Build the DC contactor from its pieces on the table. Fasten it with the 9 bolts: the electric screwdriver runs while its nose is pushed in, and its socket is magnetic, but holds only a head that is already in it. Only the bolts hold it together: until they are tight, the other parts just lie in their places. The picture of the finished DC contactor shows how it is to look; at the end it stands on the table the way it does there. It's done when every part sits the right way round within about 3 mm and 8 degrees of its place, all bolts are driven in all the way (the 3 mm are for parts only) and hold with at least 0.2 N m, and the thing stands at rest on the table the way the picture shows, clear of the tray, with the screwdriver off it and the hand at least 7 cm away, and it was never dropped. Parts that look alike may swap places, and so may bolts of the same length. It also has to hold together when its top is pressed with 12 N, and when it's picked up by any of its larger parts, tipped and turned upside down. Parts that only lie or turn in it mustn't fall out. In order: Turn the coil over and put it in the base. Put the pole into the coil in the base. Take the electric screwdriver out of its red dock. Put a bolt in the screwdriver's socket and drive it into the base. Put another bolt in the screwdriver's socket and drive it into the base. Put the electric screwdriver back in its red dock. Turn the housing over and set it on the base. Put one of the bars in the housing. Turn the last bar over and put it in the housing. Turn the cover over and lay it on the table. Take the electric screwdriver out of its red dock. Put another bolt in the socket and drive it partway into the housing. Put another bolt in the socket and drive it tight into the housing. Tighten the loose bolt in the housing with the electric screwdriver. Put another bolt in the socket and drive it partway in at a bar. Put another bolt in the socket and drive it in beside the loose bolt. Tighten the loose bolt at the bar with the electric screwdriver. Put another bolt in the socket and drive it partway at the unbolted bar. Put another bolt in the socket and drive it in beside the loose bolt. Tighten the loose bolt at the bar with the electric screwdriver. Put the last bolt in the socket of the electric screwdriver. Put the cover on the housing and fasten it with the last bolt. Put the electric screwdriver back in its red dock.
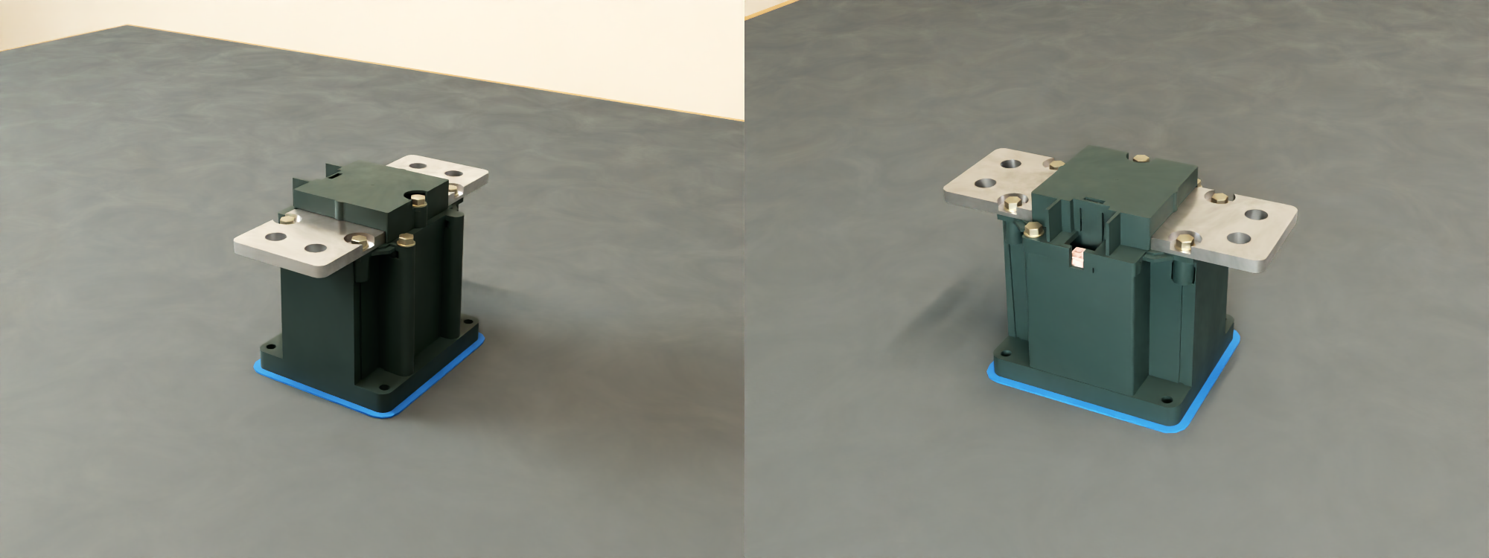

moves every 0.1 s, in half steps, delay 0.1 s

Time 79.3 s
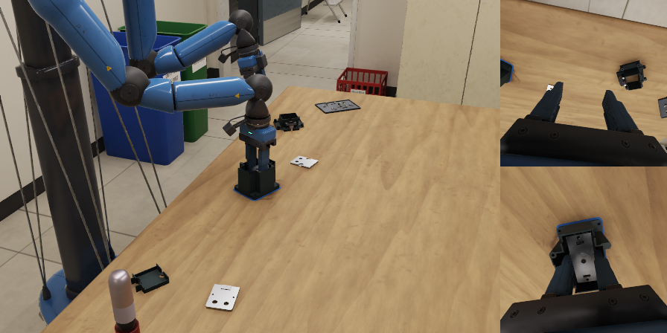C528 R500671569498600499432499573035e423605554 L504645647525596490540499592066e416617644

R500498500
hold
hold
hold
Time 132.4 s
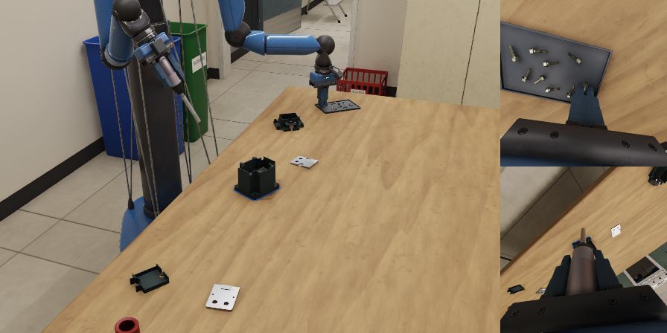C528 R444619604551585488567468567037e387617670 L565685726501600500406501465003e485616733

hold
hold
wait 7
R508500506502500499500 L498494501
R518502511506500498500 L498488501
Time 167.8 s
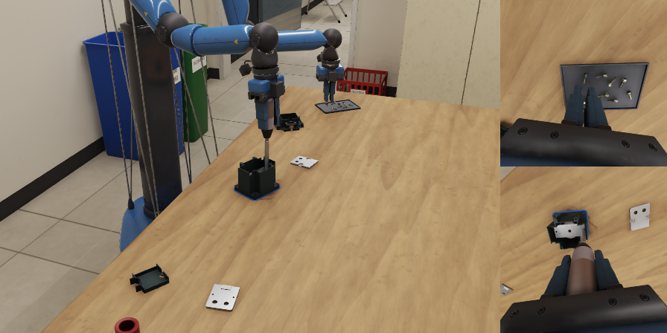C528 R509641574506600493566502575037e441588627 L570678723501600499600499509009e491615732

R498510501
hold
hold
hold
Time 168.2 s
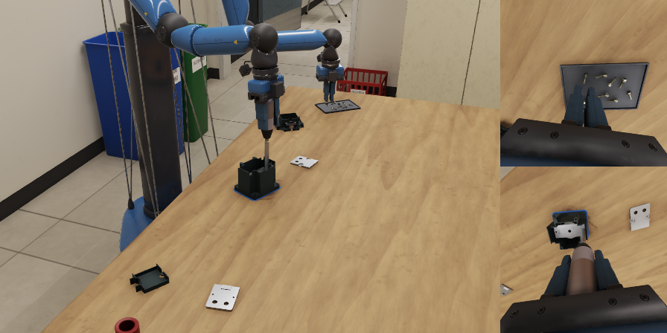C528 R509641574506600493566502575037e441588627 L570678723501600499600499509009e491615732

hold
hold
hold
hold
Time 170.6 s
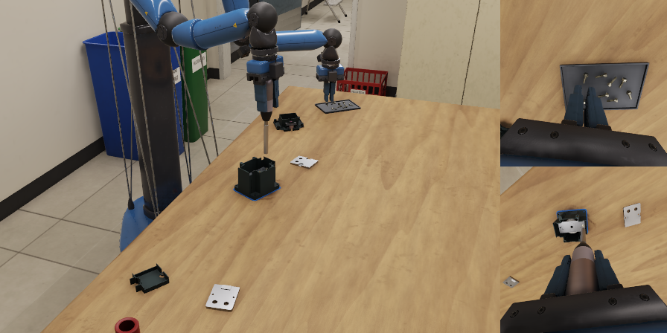C528 R508628574506600493566502575037e442587626 L571678723501600499600499509009e491615732

R500494500
hold
hold
hold
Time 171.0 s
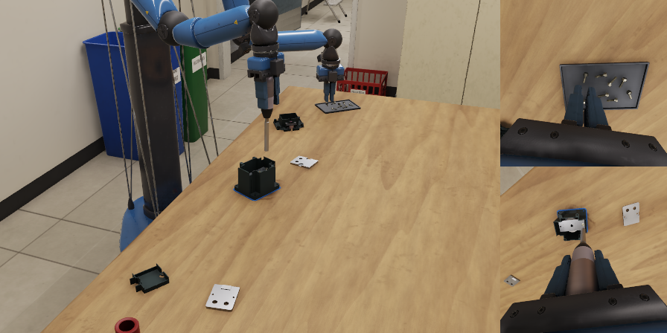C528 R509626574506600493566502575037e443586626 L571678723501600500600499509009e491615732

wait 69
L499500502500500500505
L499506504500502500500
L497514505
L497518505500504500500
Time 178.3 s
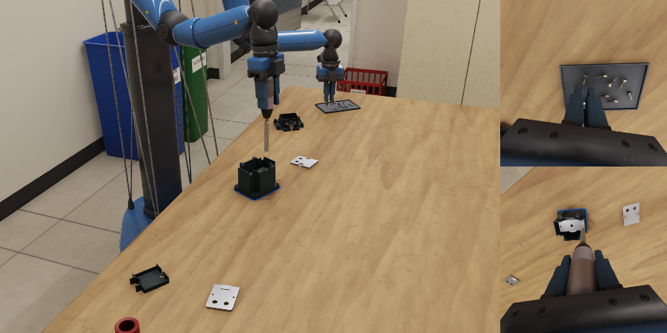C528 R509626574506600493566502575037e442586626 L571679724501600500600499509009e491615732

L497522505500504500505
L499520504500502500497
L499514504
L501508502
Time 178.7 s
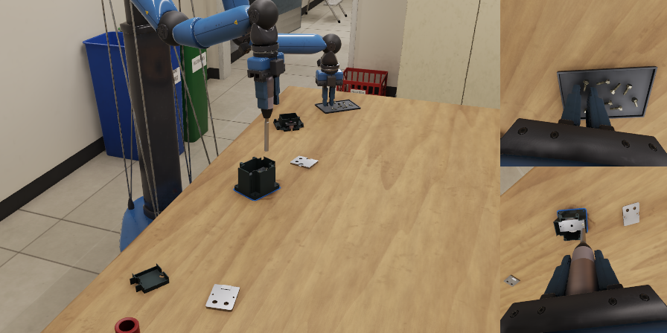C528 R509626574506600493566502575037e442586626 L570684725501600500600499506014e491615732

L500504500
hold
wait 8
L499500502500500500497
L499500502500500500508
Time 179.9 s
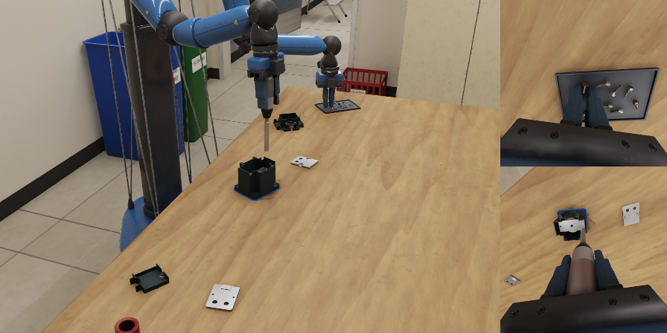C528 R508626574506600493566502575037e442586626 L570685725501600500600499506011e491615732

hold
L500500500499502498497
hold
L500500500500500500500
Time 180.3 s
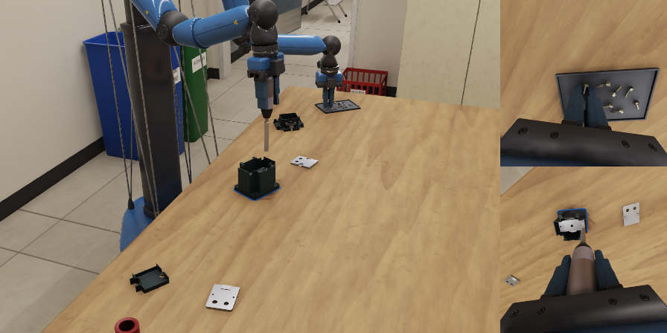C528 R508626574506600493566502575037e442586626 L570685725502600499600499506009e491615732

L500500500500500500508
hold
L501500502500500500497
hold
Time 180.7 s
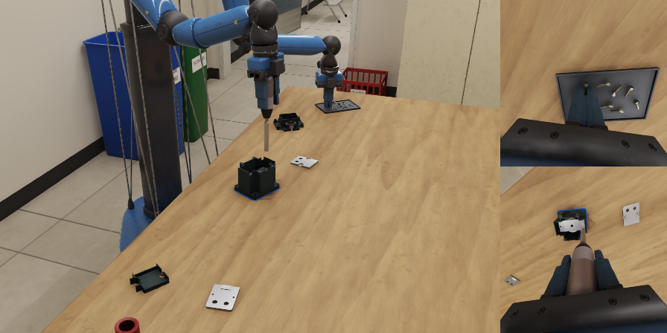C528 R508626574506600493566502575037e442586626 L570685725501600500600499506004e491615732

L500500500500500500497
hold
hold
hold
hold
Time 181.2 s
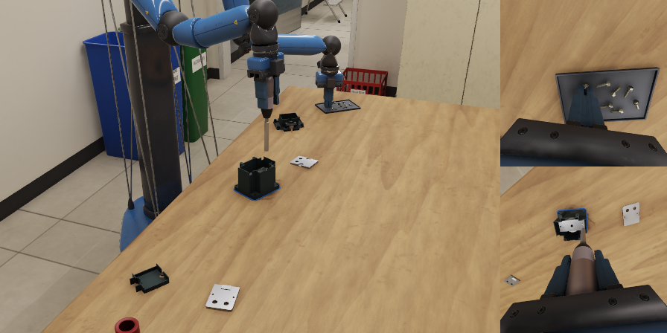C528 R508626574506600493566502575037e442586626 L570685725501600500600499506003e491615732

hold
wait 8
R499496502
R497496511501502498500 L498494501
R496498520505502494500 L498484501500498500500
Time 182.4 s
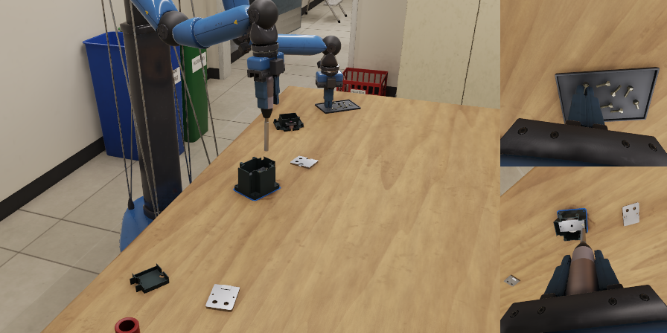C528 R508626574506600493566501575037e442586626 L570685725501600500600499506003e491615732

R490496535509502489500 L494476494499492502500
R486496550514504485500 L486470483497486505500
R483498568519506481500 L475464468498474507500
R483498581523508478500 L466460452499462509500
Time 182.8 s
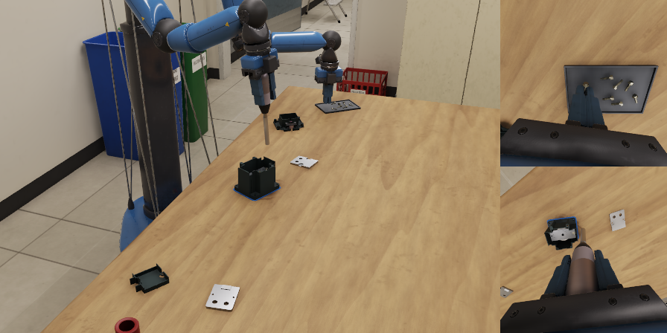C528 R506626583516599500568489573037e438592629 L568679722499600499599501514003e490615732

R479498588524508476500 L457462436495448512500
R478496591526508475500 L450466425494438514500
R479496590526508475500 L446470420495434516500
R481496587525508473500 L446470420495432518500
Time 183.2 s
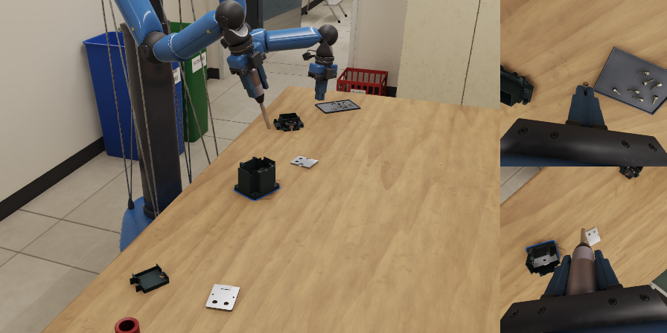C528 R502626603534593516568464564037e426603637 L558671707492599493584511553003e486616730

R479498588525508473500 L446472420496434520500
R478498586524508476500 L446476420497436524500
R480498577523506478500 L445480423500436527500
R484498564519506481500 L449482428505438530500
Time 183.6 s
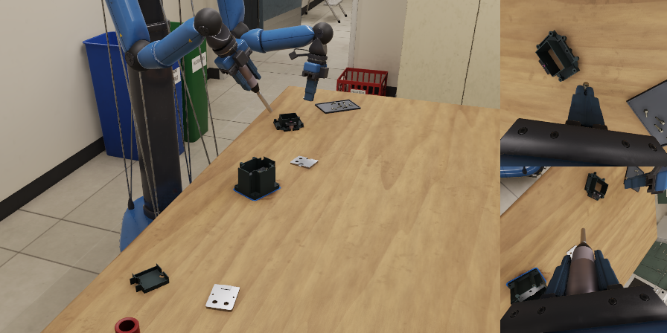C528 R497626623554579530561439550037e408613651 L545665687480597484539523589003e484616729

R489498547514504485500 L452486431506442534500
R494500533510502491500 L452492433507444536500
R497500518505502494500 L455494436507444538500
R500502508 L457494436507444538500
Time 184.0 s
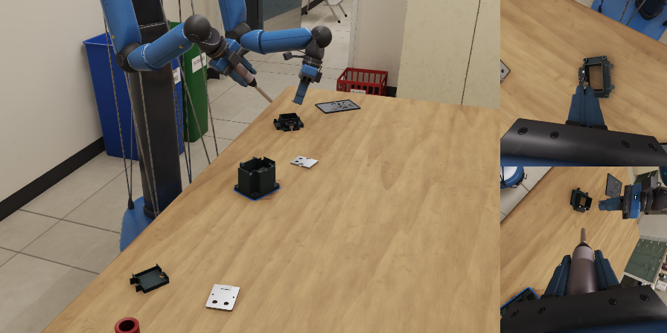C528 R496626631560572534558431544037e402615656 L535663674466591478498522597003e486616727

R504508507 L457496434507446538500
R509512508 L459496435507448536500
R512514511 L464496444507454531500
R512514511 L471496454506462525500
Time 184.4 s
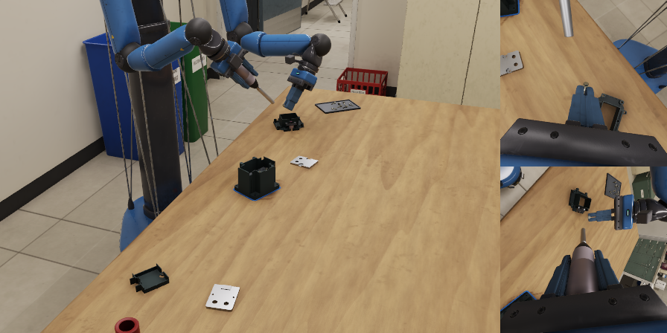C528 R497628633561572534557431544037e401616657 L526662660453582467455510589003e487615724

R509512510 L481496466503472518500
R507508508 L487496479501484510500
R503504503 L493498490499492504500
hold
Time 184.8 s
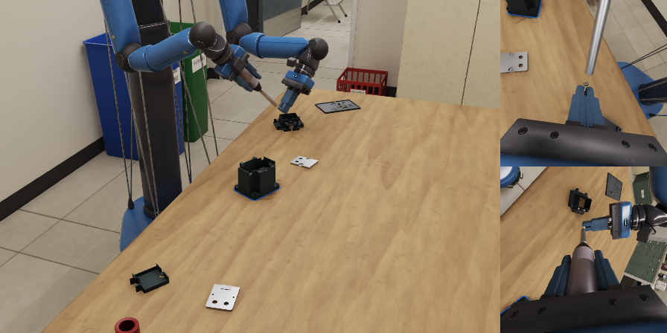C528 R499631635561572534557431544037e401616658 L522661654450577461439501579003e487615724

R500498500502500499500
hold
hold
hold
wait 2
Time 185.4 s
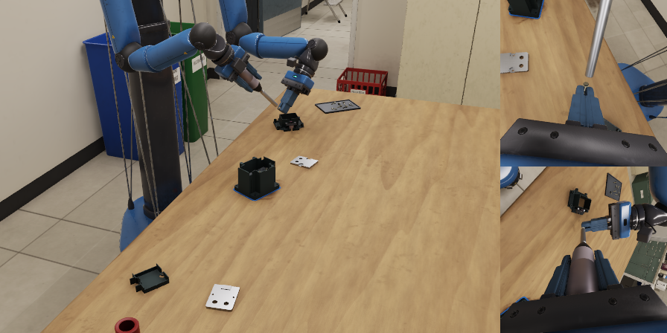C528 R500631635561572534557431544037e401616658 L522661653450577460439501579003e486616724

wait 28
R500498500
R502502501
R506506505
R506506506
R506504505 L500498500
R506506505
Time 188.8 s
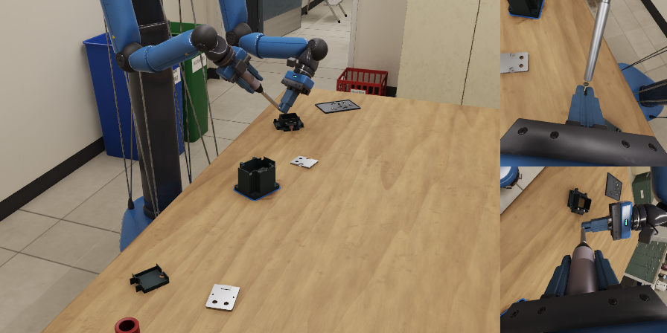C528 R501633635561572534557431544037e402616658 L522661653450577460439501579003e486616724

R506506505
R504506507 L498498501
R507508508
R507510508
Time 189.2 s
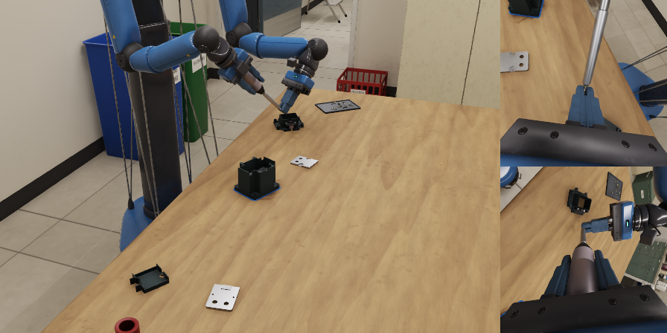C528 R502634636561572534557431544037e402616658 L522662654450577460439501579003e486616724

R506508506
hold
R504502501 L498496499499500502500
R503500503
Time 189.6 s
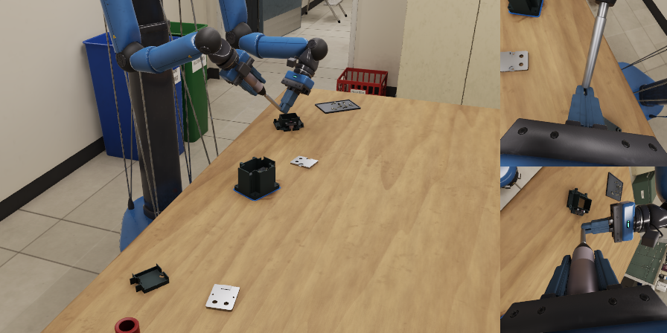C528 R503635637561572535557431544036e402615658 L522662654450577460438501579003e486616724

hold
R500502506
R499502504
R501502502
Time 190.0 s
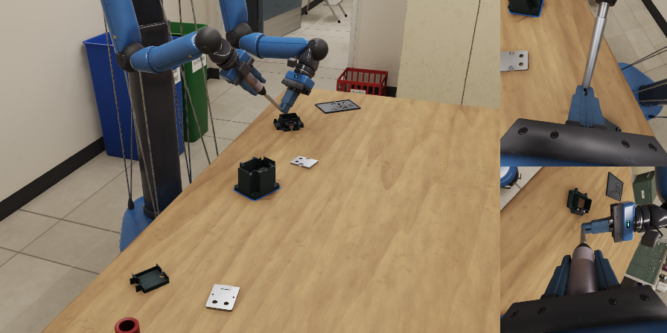C528 R503635637561572534557431544036e402616659 L522662654450577460438501579003e486616724

R502504499
R502502501 L497496497
R501500502
R498496499
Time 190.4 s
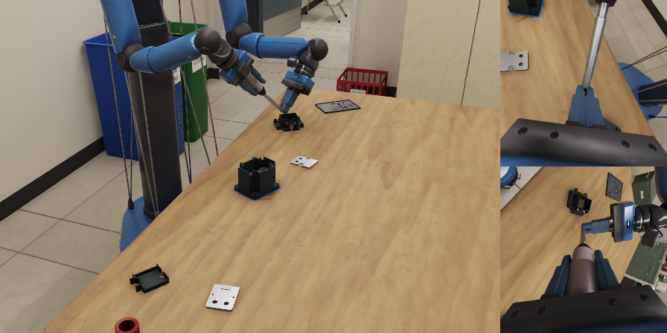C528 R503635637561572535557431544036e402616658 L522662654450577460438501579003e487615724

R496496499
hold
hold
hold
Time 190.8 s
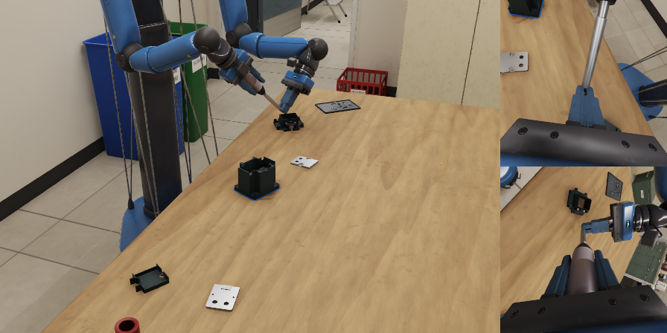C528 R502635636561572534557430544036e402616658 L522661654450577460438501579002e486615724

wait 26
L498498501500500500519
hold
hold
hold
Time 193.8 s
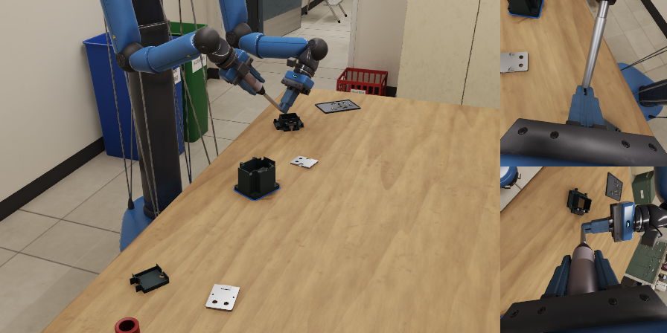C528 R502635636561571534557430544036e402616658 L522661654450577460439501579002e486616724

hold
R500498500 L500500500
hold
hold
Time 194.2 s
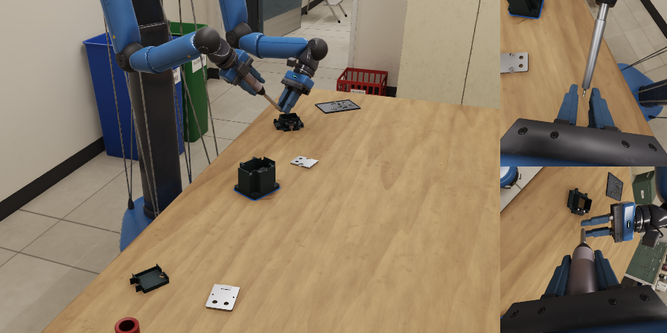C528 R502635637561572534557431544036e402616658 L521661653450577460439501579021e486616724

hold
hold
hold
hold
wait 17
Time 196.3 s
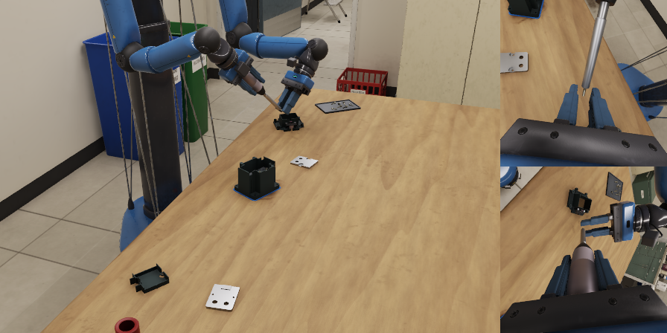C528 R502635636561572534557431544036e402616658 L522661653450577460439501579021e486615724

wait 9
R498496499 L501496502
R494492495 L503492503
R492486488498500501500 L507486508499504496540
R492482473495498504500 L511482515497510490540
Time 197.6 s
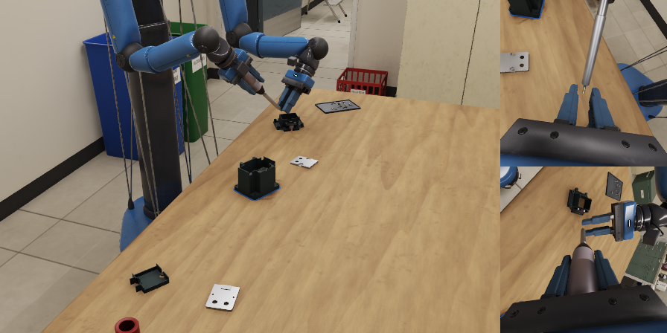C528 R501634636561572534557431544036e402616658 L522660654450577460439501579021e487615724

R491476457490496507500 L513480521495516483540
R488472439486496510500 L515478527492524473540
R489470422483496514500 L512480532489534466540
R492470406477496515500 L511484534488542460536
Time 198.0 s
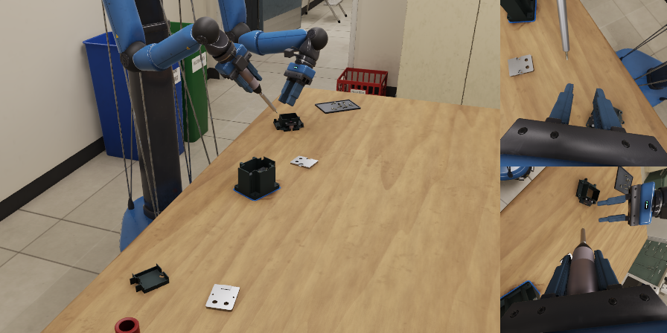C528 R499628622554580528561440552036e409613651 L525655660459584464457517589049e484616726

R494470397474494518500 L509484535488546455500
R495474395475494520500 L508486533490548455500
R496480392475494522500 L510486533493550456500
R496488390476494524500 L510486533497552455500
